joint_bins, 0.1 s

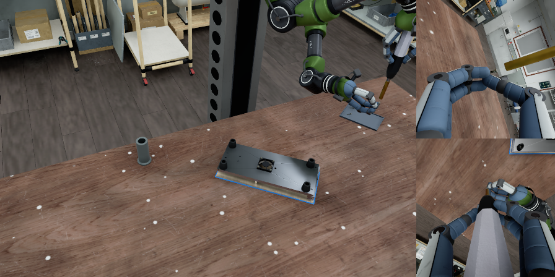R joints -13 32 98 16 -92 159, 643 -57 1150, 1 0 -100, -77 -64 -1, 19, tips 0 -17 145, 12 20 146, -12 18 146. L joints -44 22 42 -137 -63 -75, 645 -66 974, 93 30 -20, 33 -45 83, 0, tips 0 4 129, 12 -3 130, -12 -4 131. Torso joints 743. Base. Camera 1071 -1044 1683, -59 44 -68, 59 81 2

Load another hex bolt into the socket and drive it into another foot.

128 128 127 129 128 129 8 128 128 128 128 128 128 128 128 128 128 128 128 128 128 128 0 128 128 128 128 128 128 128 128 128 128 128 128 128
